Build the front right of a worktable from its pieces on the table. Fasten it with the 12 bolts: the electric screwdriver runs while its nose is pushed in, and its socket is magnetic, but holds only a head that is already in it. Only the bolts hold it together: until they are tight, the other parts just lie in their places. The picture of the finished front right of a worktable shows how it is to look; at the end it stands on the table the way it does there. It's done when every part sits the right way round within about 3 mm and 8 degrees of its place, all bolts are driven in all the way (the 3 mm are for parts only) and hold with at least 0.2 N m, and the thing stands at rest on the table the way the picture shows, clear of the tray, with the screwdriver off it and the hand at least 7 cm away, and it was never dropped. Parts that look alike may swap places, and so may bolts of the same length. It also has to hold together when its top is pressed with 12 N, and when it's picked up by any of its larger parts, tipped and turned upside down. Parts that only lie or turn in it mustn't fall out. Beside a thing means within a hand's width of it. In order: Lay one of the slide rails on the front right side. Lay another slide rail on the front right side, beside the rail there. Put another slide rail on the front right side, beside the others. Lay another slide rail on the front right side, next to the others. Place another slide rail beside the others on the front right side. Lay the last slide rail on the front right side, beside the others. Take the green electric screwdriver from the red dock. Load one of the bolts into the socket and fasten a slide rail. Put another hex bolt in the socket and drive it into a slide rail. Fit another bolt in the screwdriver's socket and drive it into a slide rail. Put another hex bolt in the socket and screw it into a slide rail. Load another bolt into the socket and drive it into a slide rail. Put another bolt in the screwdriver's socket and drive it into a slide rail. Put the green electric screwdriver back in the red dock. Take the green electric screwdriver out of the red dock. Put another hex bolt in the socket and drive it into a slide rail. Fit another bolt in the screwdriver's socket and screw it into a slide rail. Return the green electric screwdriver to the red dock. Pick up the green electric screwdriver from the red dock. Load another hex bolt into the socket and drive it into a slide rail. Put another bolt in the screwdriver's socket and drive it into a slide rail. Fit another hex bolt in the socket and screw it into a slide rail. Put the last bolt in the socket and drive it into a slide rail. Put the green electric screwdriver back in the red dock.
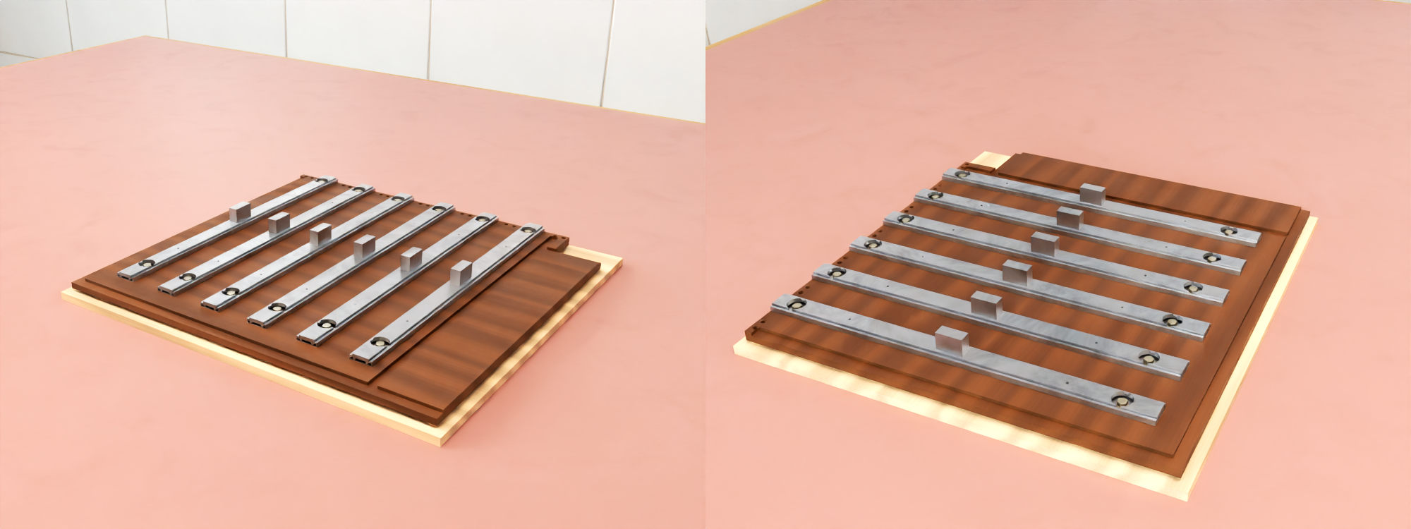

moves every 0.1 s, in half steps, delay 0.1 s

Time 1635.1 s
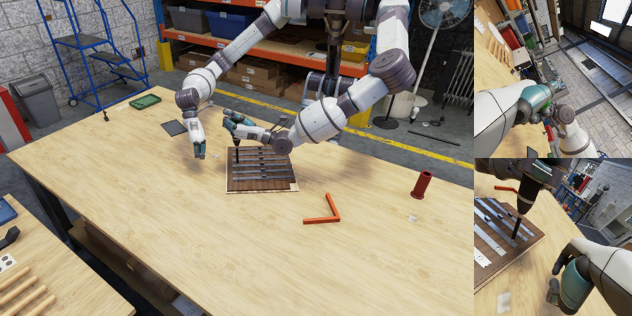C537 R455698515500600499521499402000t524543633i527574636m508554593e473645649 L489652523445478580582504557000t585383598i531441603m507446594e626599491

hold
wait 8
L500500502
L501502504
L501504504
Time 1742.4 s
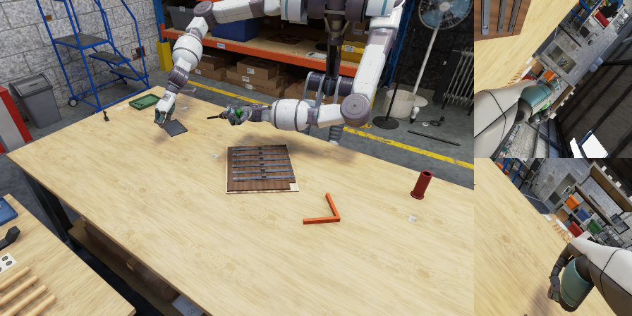C537 R406690566477597494459484410000t523550633i528564635m509555583e456594694 L488639527457414473536456582000t586383598i531442602m507448593e619654527

R514510517514516480500
R514508517514514479500
R516508517516512478500
R518508515516512478500
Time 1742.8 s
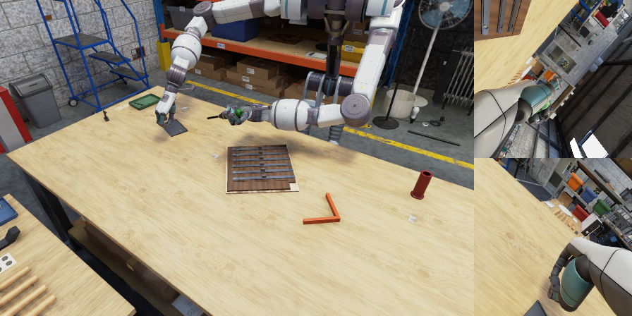C537 R410693571492600505448501414000t524550633i528564635m509555583e456594692 L488639527457414473536456582000t586383598i531442602m507448593e619654527

R520508514516512478500
R520506514516512478500
R520504516516510478500
R520506516515510476500
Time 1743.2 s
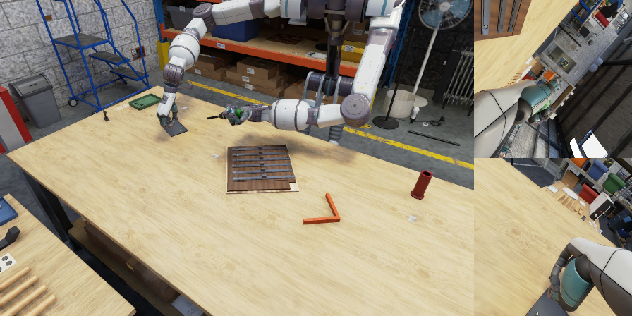C537 R415694574509598516442519420000t524550633i528564635m509555583e455595690 L488639527457414473536456582000t586383598i531442602m507448593e619654527

R522506516515510476500
R523504513515508476500
R524502515515508476500
R524498515515506476500
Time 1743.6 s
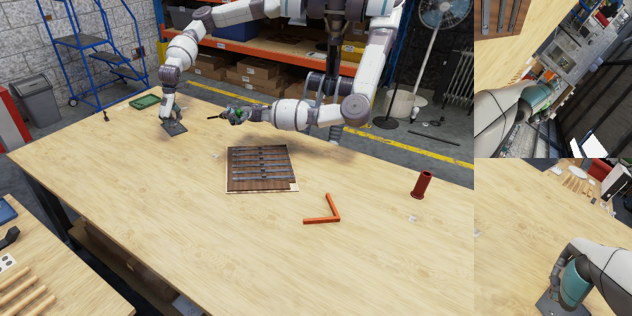C537 R420695578528593526442537427000t524550633i528564635m509555583e455598687 L488639527457414473536456582000t586383598i531442602m507448593e619654527

R524496515515506474500
R527496512515506474500
R525498513515506474500
R525498513513506475500
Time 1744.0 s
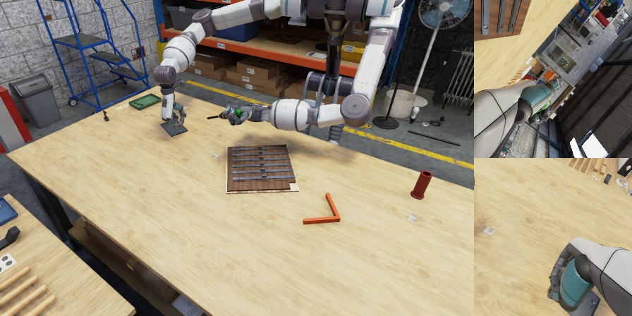C537 R427694581545583533448555435000t524550633i528564635m509555583e455601683 L488639527457414473536456582000t586383598i531442602m507448593e619654527

R523500513513506477500
R521502514512504481500
R517502511509502486500
R510500506506502490500
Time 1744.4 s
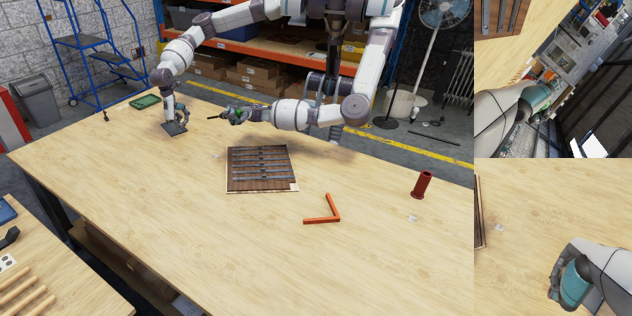C537 R432694584559571538455568442000t524550633i528564635m509555583e455604680 L488639527457414473536456582000t586383598i531442602m507448593e619654527

hold
R500500500500500500500
hold
hold
hold
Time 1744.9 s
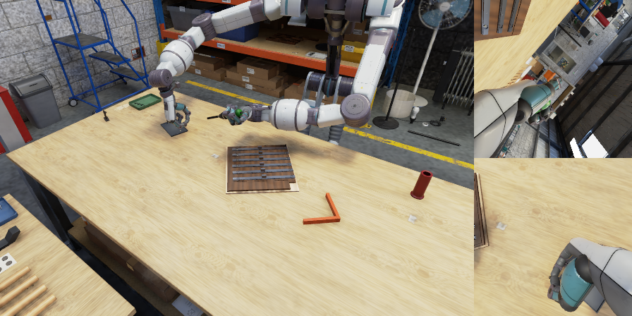C537 R433694585561569539457570443000t524550633i528564635m509555583e455605679 L488639527457414473536456582000t586383598i531442602m507448593e619654527

hold
hold
hold
hold
hold
hold
hold
hold
Ri500499500
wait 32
R503496497498502502500
R512492491495504505500
R521486483490506508500
R530482479487508513500
